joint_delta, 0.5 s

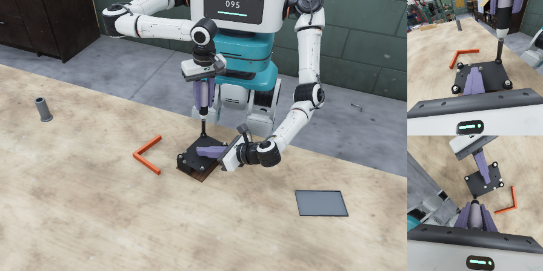R joints 91 18 -84 103 -88 96 46, 394 -27 198, -1 -2 -100, 62 -78 1, 30. L joints 40 13 -32 59 -87 87 -89, 483 -8 67, -24 -86 -45, -96 27 -1, 0. Torso joints 357. Base. Camera 1271 244 918, -70 -22 -68, -29 96 -1

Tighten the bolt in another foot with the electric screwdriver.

R495501496500493494499471 L500499495494492499500500 B500500500
